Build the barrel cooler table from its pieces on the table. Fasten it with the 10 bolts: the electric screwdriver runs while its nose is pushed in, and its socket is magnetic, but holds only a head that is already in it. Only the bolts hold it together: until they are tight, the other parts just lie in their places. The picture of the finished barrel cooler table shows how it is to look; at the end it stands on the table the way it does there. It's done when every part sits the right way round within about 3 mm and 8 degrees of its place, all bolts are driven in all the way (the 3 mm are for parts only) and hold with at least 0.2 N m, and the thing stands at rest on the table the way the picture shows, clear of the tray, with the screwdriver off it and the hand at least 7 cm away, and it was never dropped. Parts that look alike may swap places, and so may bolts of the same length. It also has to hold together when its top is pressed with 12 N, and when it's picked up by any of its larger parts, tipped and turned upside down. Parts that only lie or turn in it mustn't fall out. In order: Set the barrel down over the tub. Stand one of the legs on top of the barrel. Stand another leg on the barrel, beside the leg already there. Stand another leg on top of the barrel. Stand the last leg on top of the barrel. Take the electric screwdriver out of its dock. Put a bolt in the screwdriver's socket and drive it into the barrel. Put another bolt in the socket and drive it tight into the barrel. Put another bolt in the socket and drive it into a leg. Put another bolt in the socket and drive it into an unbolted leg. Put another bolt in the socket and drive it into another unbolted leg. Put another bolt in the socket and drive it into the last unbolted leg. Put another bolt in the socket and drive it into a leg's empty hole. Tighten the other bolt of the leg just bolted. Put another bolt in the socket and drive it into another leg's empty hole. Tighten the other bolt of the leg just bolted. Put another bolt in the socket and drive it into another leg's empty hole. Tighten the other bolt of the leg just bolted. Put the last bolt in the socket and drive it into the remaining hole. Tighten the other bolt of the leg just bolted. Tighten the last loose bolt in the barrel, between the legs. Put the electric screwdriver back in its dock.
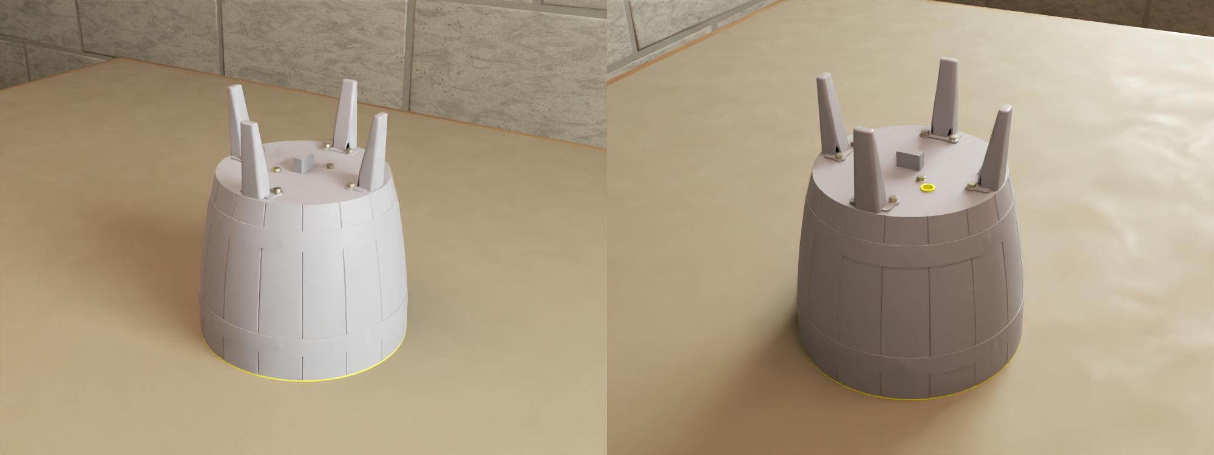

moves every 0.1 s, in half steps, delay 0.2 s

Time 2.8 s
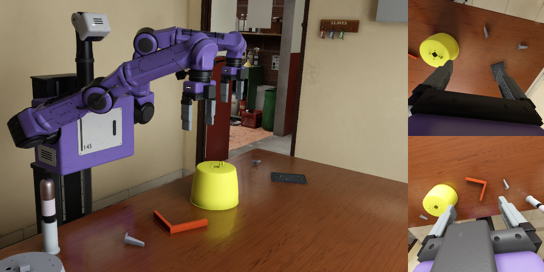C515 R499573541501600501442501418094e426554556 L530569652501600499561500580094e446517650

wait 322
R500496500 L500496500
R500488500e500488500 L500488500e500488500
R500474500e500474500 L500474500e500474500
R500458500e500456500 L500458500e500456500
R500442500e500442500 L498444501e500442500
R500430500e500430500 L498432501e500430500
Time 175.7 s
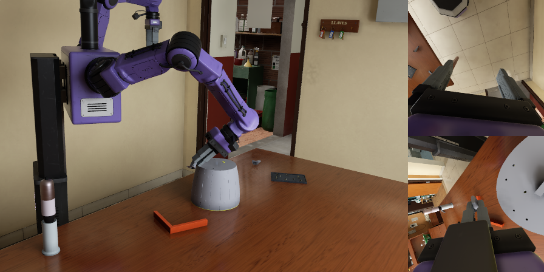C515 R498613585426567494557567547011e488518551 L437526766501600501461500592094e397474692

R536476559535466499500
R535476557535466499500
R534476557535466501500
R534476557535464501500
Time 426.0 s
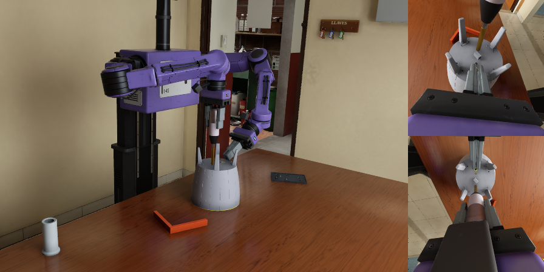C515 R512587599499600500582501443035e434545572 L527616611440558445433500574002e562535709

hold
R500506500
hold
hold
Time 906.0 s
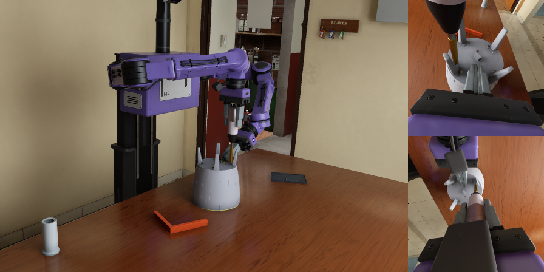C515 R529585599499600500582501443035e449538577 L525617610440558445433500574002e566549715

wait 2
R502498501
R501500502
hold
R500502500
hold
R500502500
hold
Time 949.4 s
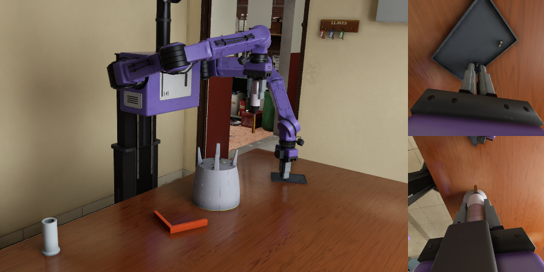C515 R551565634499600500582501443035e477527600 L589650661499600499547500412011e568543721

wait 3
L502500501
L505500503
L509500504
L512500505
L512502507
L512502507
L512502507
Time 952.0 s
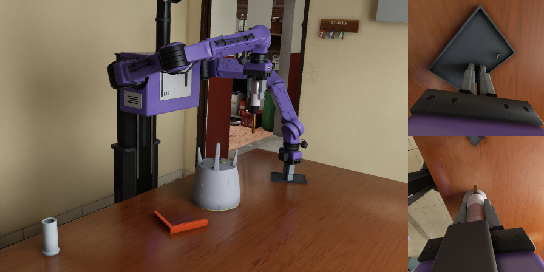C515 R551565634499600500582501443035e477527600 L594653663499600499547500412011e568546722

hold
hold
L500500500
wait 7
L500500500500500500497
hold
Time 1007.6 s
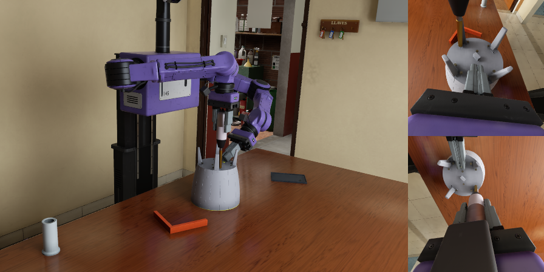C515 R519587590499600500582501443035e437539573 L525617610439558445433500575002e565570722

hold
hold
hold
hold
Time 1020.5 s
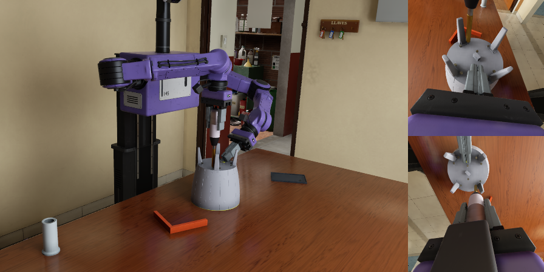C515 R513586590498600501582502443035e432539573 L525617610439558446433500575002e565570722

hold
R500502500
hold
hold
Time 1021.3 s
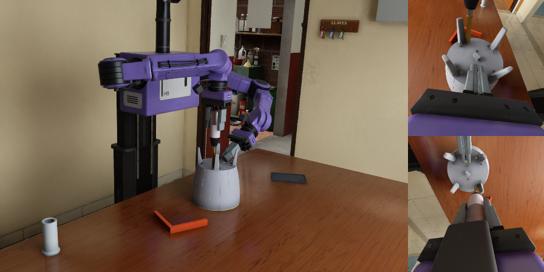C515 R513586590498600500582502443035e432539573 L525617610439558445433500575002e565570722

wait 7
R500504500
R500506500
R501508498
R501510498
hold
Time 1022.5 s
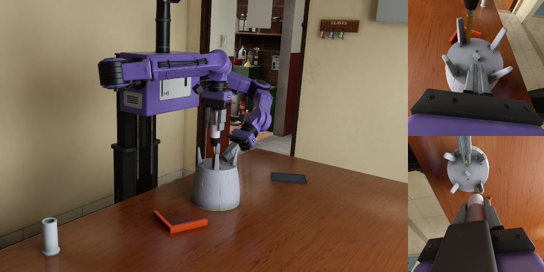C515 R513586590498600500582501443035e432539573 L525617610439558445433500575002e565570722

R499510498
hold
hold
hold
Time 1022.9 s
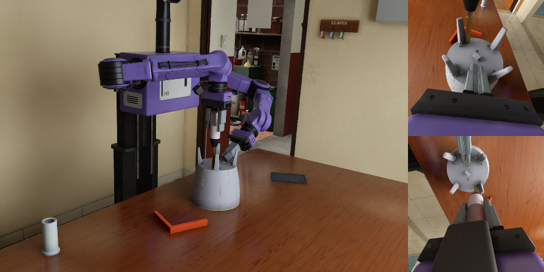C515 R513587590498600500582502443035e432539572 L525617610439558445433500575002e565570722

R500504500500502500500
hold
hold
hold
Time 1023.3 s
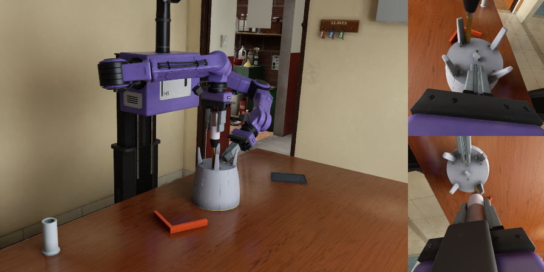C515 R513587590499600500582501443035e432539572 L525617610439558445433500575002e565570722

R501506498
hold
R502506499
R502506499
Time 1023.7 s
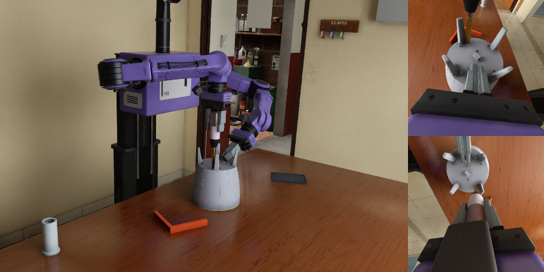C515 R513587590499600500582501442035e432539572 L525617610439558445433500575002e565570722

hold
hold
R500506500
hold
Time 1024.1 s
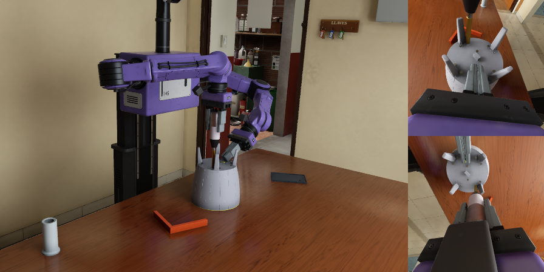C515 R513587590498600500582501442035e432539572 L525617610439558445433500575002e565570722

hold
R502506499
hold
hold
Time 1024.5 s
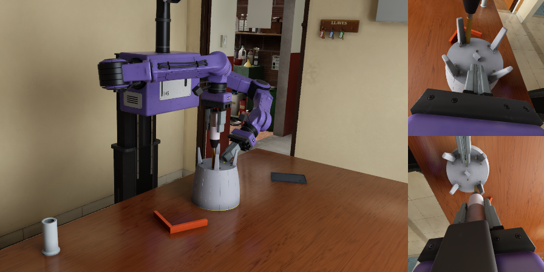C515 R513588590499600500582501442035e432539572 L525617610439558445433500575002e565570722

hold
hold
hold
hold
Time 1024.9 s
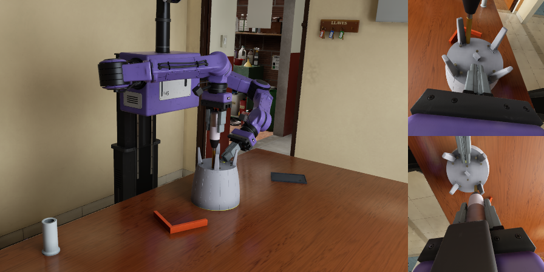C515 R513588590498600500582501442036e432539572 L525617610439558445433500575002e565570722

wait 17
R502504499
R502500499
R499498498
R499496498
R499494498
R502492499
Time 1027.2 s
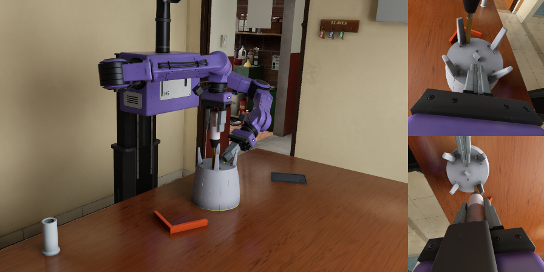C515 R513587590498600500582501442036e432539572 L525617610439558445433500575002e565570722

R502488499
R502484499
R500482500e500502500
Le501494498
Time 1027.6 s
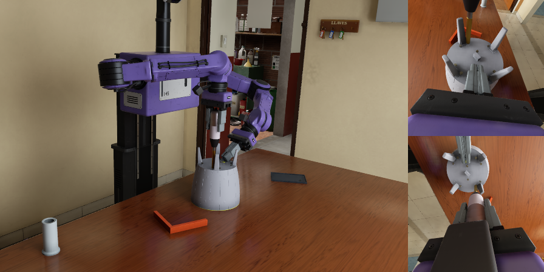C515 R513587590498600501582502442036e432539572 L525617610439558446433500575002e565570722

hold
hold
hold
hold
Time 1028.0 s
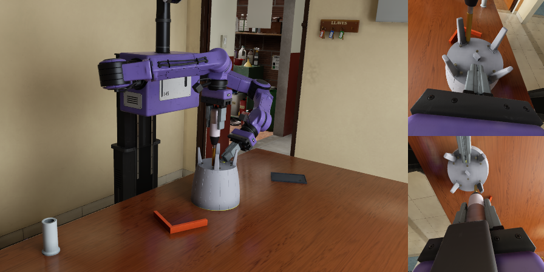C515 R513585590499600500582501442036e432539572 L525617610439558446433500575002e565569722

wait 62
R501488502 L505496505
R497464505 L514478513
R499436511 L532458529
R503408518 L557444553
R517404535 L579452572505498497500
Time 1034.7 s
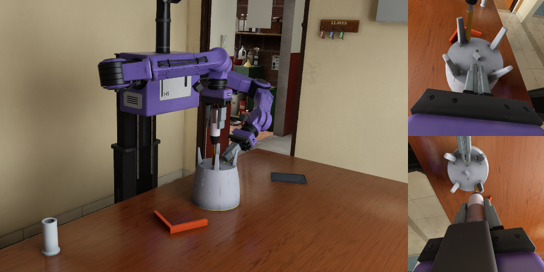C515 R513584590499600501582502442036e432539573 L526616611439558446433500575002e566569722

R542426559 L597474580513492493500
R566454580500498500500 L609502577522486488500
R582472592 L614528572529480484500
R589478597 L617546567535478483500
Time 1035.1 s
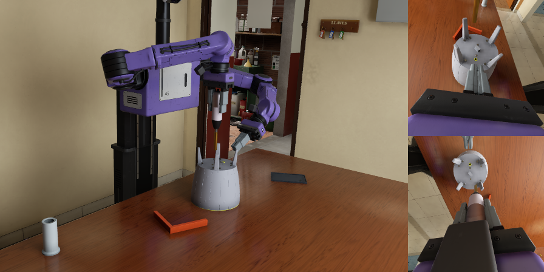C515 R516569596498600501582502442036e440531576 L539609622442561446432499573002e570562735

R588482599 L614554563538476480500
R586484602 L610556564538474480500
R584488602 L608556567540474477500
R581488599 L611556568540472477513
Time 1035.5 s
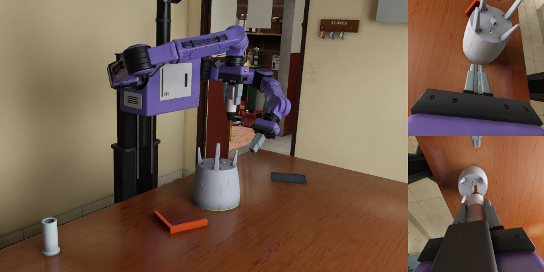C515 R529566609498600500582502443036e452528581 L555614631453574451424494565002e571557739

R578488593 L615554567540474477500
R569488581 L615552567540472477500
R556492566 L611550568540474477500
R541494547 L608550567540474477500
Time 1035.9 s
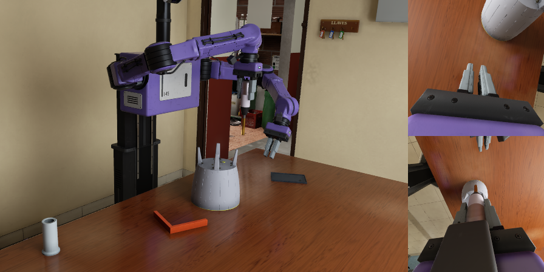C515 R542564625498600500582502443036e468526591 L572623641469587463415491552015e571553740

R524498527 L608550567540474477500
R514500513 L608550565540474477500
R505502505 L605548563538474478500
R502502501 L596550558534476479500
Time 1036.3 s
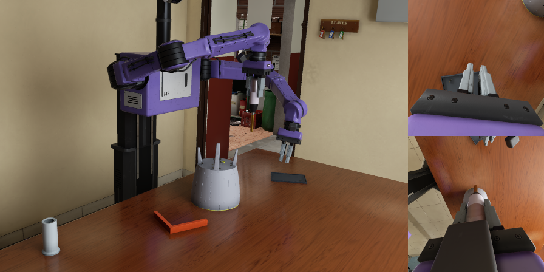C515 R550563634498600500582502443036e476525600 L590631652484596479407492537015e571551737

R500504500 L577556548527480483500
L553560536520486489500
R498504501 L530560519
L515550509505498497500
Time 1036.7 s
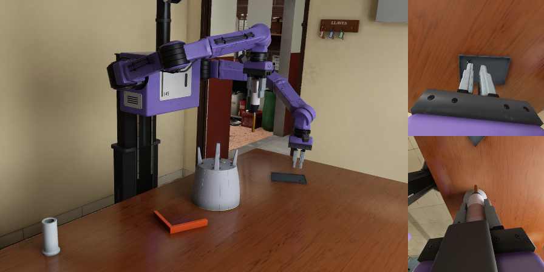C515 R551564634499600501582501443036e476526600 L606640662497600498402498522015e570553729

L504534501
L500518500
R500498500 L498510501
L498506501
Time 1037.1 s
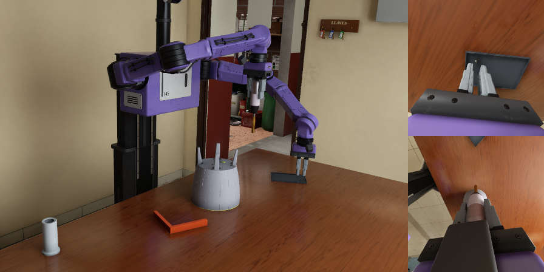C515 R551565634499600501582501443036e476526600 L609647663499600501402498520015e569556727

L500506500
L500506500
hold
hold
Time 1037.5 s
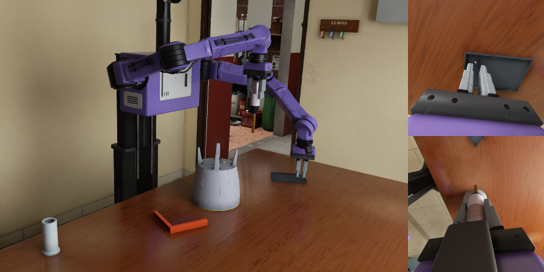C515 R551565634499600501582501443036e476526600 L609649663499600501402499520015e569557726

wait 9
L498500499
L497502495
L497504490
L497504488
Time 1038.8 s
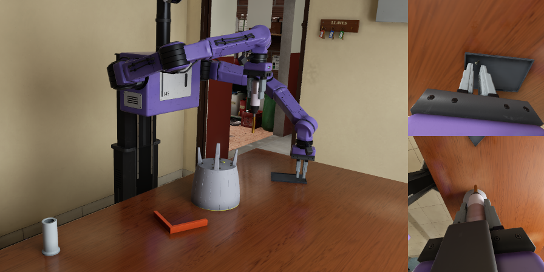C515 R551565634499600501582501443036e476526600 L609650663499600501402499520015e569558726

L498506492
L499506496
L499506498
L500504500
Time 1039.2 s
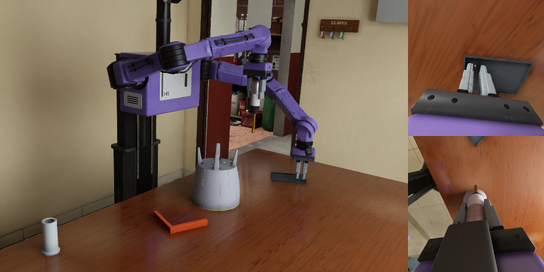C515 R551565634499600501582501443036e476526600 L609650662499600501402499520015e568559724

L498506501
hold
L500506500
L500504500
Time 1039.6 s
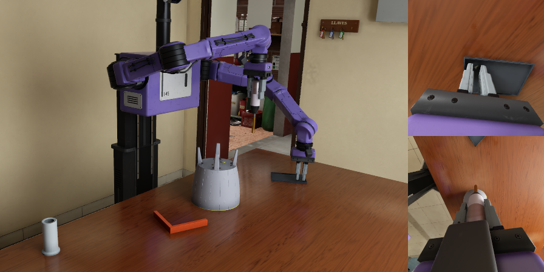C515 R551565634499600501582501443036e476526600 L609651662499600501402499520015e568559724

L498504501
L498504501
L498504501
L501504502
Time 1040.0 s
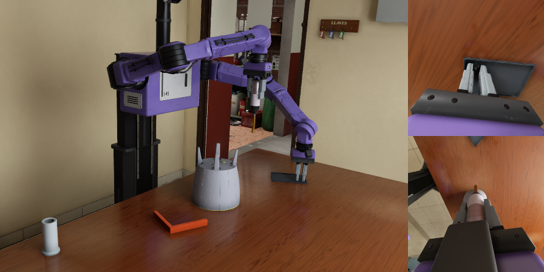C515 R551565634499600501582501443036e476526600 L609652662499600501402499520015e568560724

hold
L501502502
L500504500
hold
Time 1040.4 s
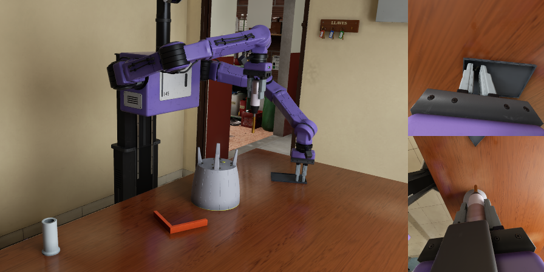C515 R551565634499600501582501443036e476526600 L609653662499600501402499520015e568560724

hold
L500500500
hold
hold
hold
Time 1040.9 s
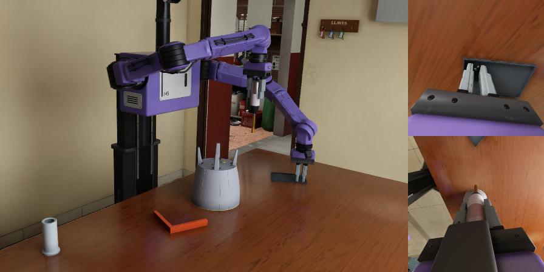C515 R551565634499600501582501443036e476526600 L609653662499600501402499520015e568560723

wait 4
L498500501500500500497
hold
L498500501500500500497
hold
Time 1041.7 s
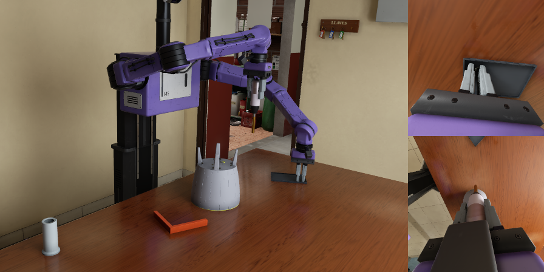C515 R551565634499600501582501443036e476526600 L609653662499600501402499520012e568560723

L498500501500500500497
hold
hold
hold
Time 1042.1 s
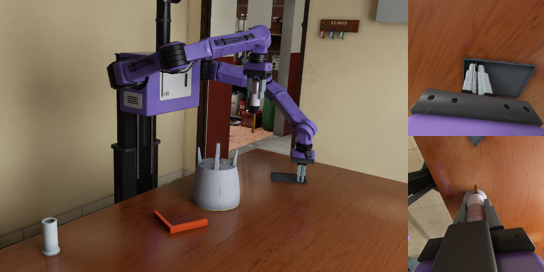C515 R551565634499600501582501443036e476526600 L609653662499600501402499520006e568560724

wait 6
L500498508
L501494520
L501494529
L500496531
L500498525
L500502515
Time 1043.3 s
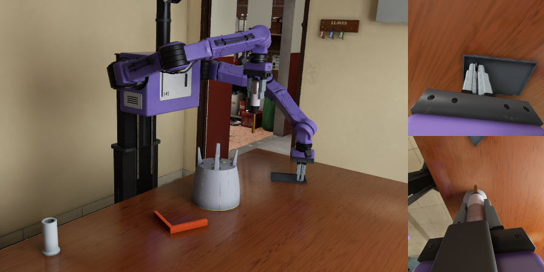C515 R551565634499600501582501443036e476526600 L609652665499600501402499520006e569559727

hold
hold
hold
L500500500
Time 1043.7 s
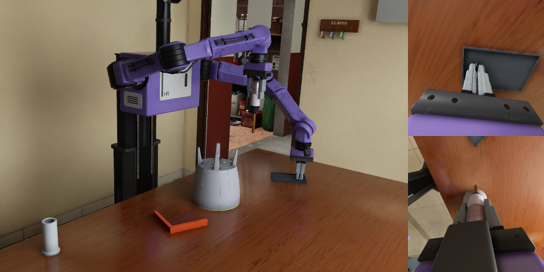C515 R551565634499600501582501443036e476526600 L609653667499600501402499520006e569559729

hold
hold
L500498500500500500509
hold
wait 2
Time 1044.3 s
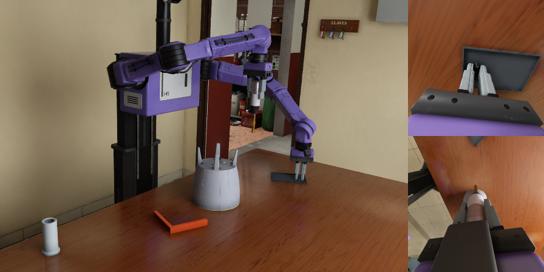C515 R551565634499600501582501443036e476526600 L609653667499600501402499520015e569559729

L498500501
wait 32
L500494500499500498500
L500480500501502496500
L502472499500508492500
L504474499500518485500
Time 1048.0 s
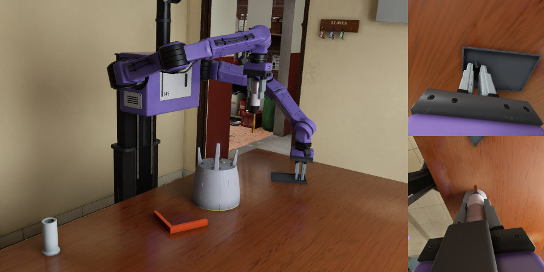C515 R551565634499600501582501443036e476526600 L609652667499600501402499520015e569559729

L506484498501526479497
L506494498501534473509
L507496496500538469497
L507498494500540469500
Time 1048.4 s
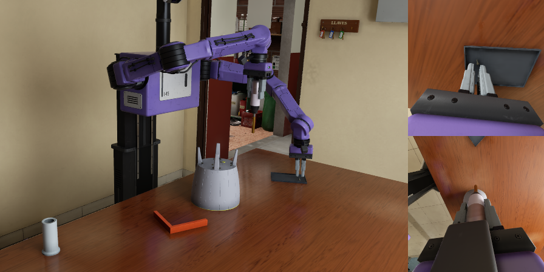C515 R551565634499600501582501443036e476526600 L610649667508600501405507529012e570555731

L507496494500540469497
L507496494500540469500
L505496495501542471500
L505496495503542470500
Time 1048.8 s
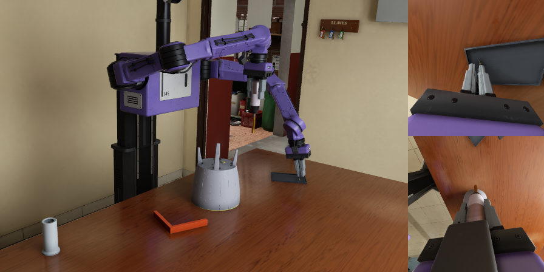C515 R551565634499600501582501443036e476526600 L611649666525597498416523549008e571552733

L505496495503544472500
L504496493503544472504
L504496493502544475497
L502498493502544477497
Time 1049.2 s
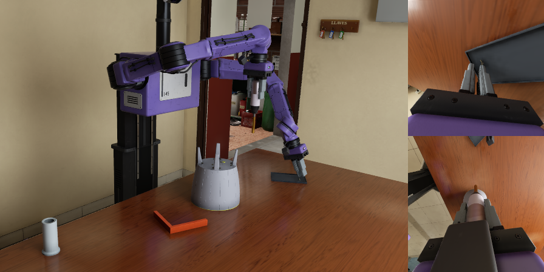C515 R551565634499600501582501443036e476526600 L612648665540591490437535569012e571549735

L502498493502546477500
L502496493504546476500
L500496492505546478500
L500496492505546480500
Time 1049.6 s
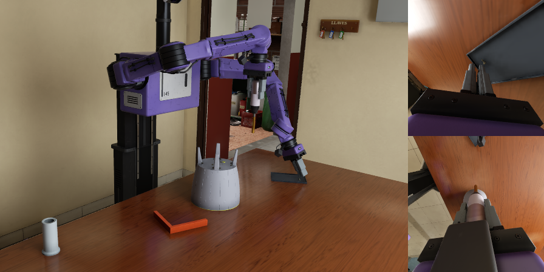C515 R551565634499600501582501443036e476526600 L612648664547586481458541581008e571548737

L500498492505548480500
L500498492506548482500
L498498494508548481500e501500518
L498496492508548483500
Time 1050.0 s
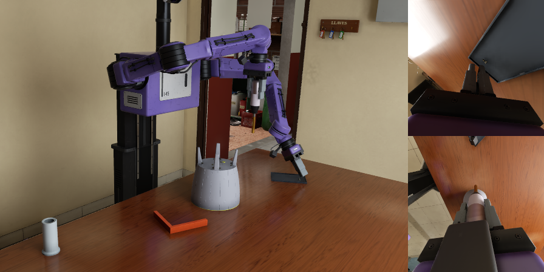C515 R551565634499600501582501443036e476526600 L612647662551581471485542590008e571548739

L498498494509548485500
L497498495509548485500
L497498495511548487500
L497498495511548487500
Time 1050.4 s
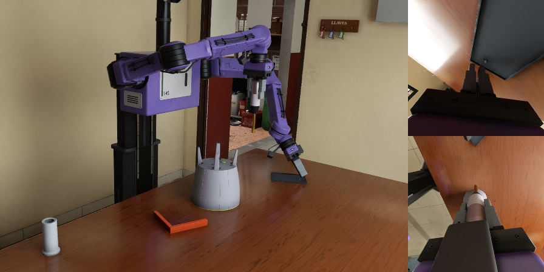C515 R551565634499600501582501443036e476526600 L612647661549578461513538592008e571547741

L497498495513548488500
L497498495514548490500
L495498495514548490500
L495500495516548492500
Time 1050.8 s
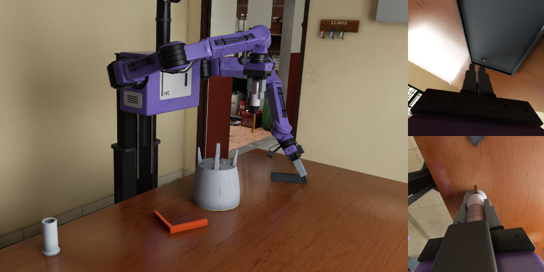C515 R551565634499600501582501443036e477526600 L611647660543577454540530587008e571545741

L493500498516548492500
L495500497519548493500
L494500500519546495500
L495500497521546494500
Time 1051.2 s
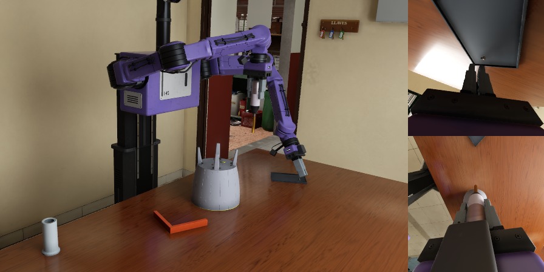C515 R551565634499600500582501443036e476526600 L610647659534580450563520575008e570540736

L494500500522546496500
L494500500524546498500
L494500502524546498500
L494500502527544499500
